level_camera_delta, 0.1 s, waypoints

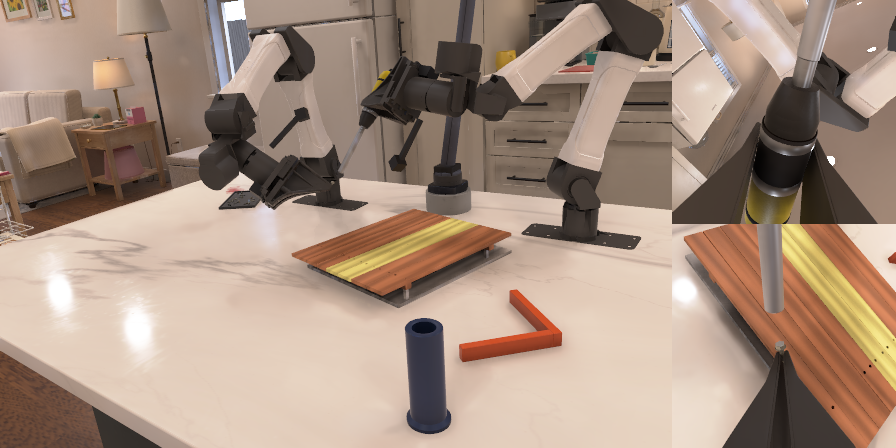R -47 280 1059, 77 58 -25, 9 -49 -87, 2. L 54 151 1115, -60 -10 79, -60 -60 -53, 32. Camera 411, -3 32 95, 100 10 0

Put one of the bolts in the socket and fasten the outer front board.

R504497502500500500498 L500500500501499500495
